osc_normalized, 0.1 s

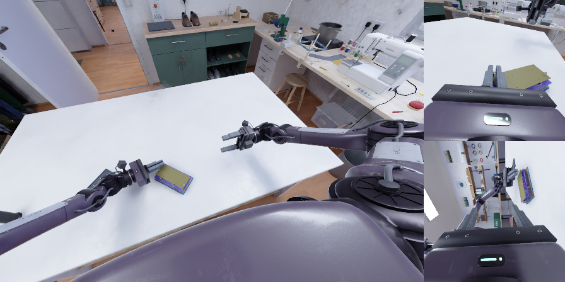R 432 -187 169, 0 100 1, 0 1 -100, 78. L 496 101 58, 30 -92 -24, -95 -32 2, 6. Base. Camera 125 -25 660, 56 -19 -81, -33 -95 0

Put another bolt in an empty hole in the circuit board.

[0.000, 0.000, 0.000, 0.000, 0.000, 0.000, -0.41, 0.000, 0.000, -0.010, 0.000, 0.000, 0.000, 0.94, 0.000, 0.000, 0.000]
